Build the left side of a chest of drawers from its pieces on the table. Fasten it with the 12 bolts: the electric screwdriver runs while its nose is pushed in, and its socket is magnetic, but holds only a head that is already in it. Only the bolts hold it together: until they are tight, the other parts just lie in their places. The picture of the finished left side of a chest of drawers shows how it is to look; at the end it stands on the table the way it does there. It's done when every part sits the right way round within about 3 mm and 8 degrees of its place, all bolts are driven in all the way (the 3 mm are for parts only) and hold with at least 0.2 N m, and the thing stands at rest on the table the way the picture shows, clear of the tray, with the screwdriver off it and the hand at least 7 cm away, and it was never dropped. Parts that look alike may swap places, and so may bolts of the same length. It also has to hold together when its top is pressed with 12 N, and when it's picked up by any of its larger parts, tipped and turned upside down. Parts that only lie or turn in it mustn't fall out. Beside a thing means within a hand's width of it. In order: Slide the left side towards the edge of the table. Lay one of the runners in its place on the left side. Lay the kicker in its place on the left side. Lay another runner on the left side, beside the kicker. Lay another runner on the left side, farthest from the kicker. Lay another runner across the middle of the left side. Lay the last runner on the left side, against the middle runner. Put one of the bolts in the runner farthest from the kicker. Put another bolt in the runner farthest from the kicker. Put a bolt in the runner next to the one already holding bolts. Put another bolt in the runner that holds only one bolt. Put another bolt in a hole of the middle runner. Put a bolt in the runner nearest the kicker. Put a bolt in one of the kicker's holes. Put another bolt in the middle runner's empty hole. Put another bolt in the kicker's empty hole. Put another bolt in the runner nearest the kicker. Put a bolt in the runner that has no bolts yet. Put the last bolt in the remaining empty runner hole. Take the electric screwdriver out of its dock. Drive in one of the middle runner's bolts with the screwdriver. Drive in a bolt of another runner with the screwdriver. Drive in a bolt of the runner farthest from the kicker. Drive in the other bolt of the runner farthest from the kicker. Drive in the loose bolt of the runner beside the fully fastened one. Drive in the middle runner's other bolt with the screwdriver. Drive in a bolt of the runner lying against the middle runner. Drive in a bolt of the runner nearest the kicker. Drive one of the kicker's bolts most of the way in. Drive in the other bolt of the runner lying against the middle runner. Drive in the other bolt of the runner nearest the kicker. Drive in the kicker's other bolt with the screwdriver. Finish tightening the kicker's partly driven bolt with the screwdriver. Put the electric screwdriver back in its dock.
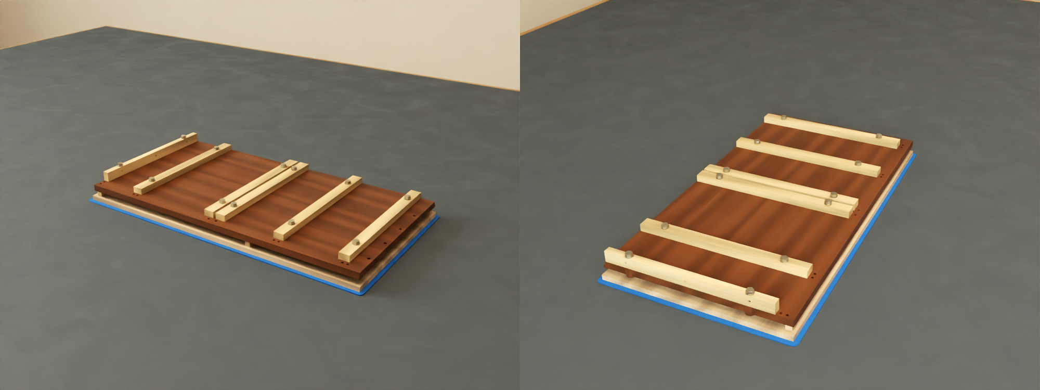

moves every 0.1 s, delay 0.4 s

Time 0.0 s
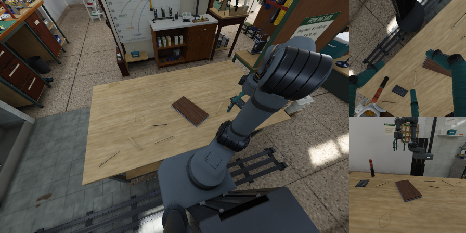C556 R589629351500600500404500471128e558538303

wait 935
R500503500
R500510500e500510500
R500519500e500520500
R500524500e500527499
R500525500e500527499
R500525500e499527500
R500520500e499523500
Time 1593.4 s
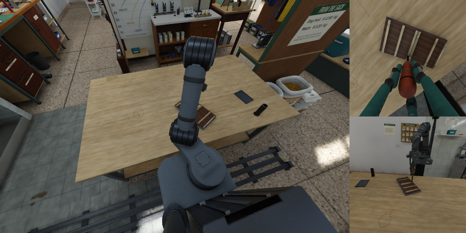C556 R528654388499600500597501526033e516547340

hold
hold
hold
hold
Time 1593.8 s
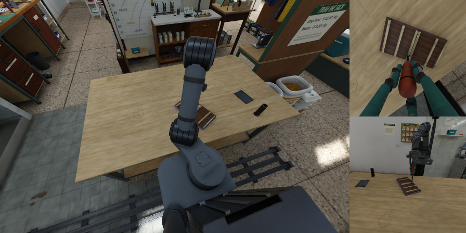C556 R528654388499600500597501526033e516547340

R500503500
R500501500
R500500500
R500500500
R500499500
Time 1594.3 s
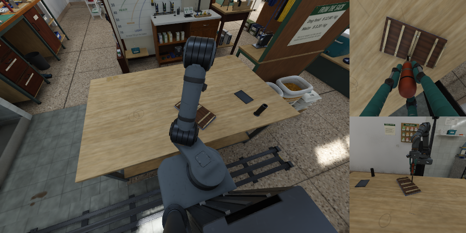C556 R528654388499600500597501526033e516547340

R500498500
R500497500
R500495500
R500489499500499500500
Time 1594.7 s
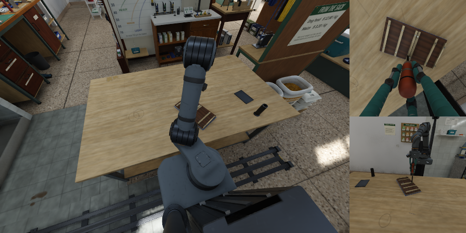C556 R528653388499600500597501526033e516547340

R500486498500495500500
R500488496500487500500
R499491494500480500500
R499494493501477500500
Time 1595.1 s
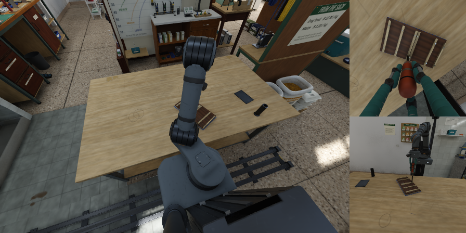C556 R528651387499600500596501526033e516546339

R499496494501478500500
R499499495500483500500
R499500496499488499500
hold
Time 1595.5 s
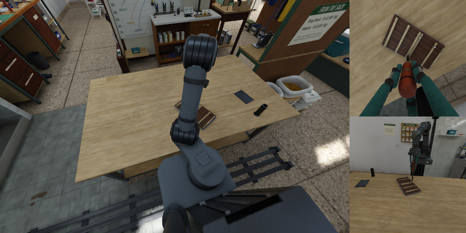C556 R528647385500600501586500550033e516544335

hold
hold
hold
hold
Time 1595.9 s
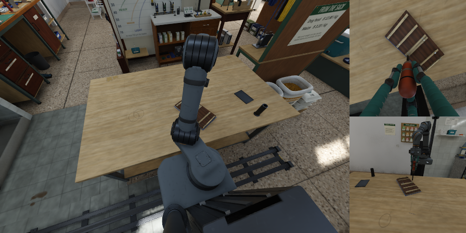C556 R528647384501600500575500566033e515544334

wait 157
R500499500500498500500
R500499500500493500500
R500499499500489500500
R499499499500488500500
R499499499500487500500
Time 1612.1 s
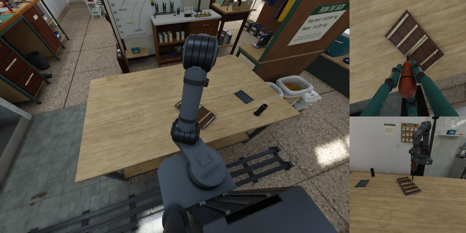C556 R528647384500600500575500566033e515544334

R499500499500487500500
R499499499500489501500
R500499499500494501500
hold
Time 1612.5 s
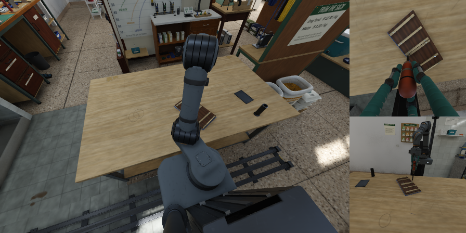C556 R527647383501600500560499580033e516543334

hold
hold
hold
hold
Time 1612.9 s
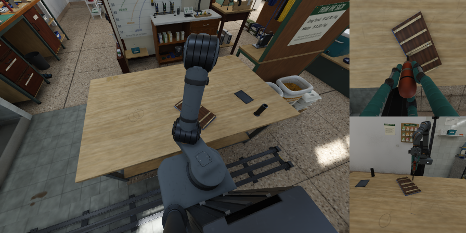C556 R527647383500600500554500584033e516543334

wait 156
R501499501
R502500502
R503501503
R504503503
R504504502
R503504502
R502503501
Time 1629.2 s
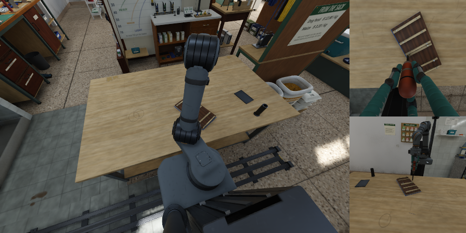C556 R528648384500600500554500584033e517543334

R501502501
R500501500
hold
R500499499
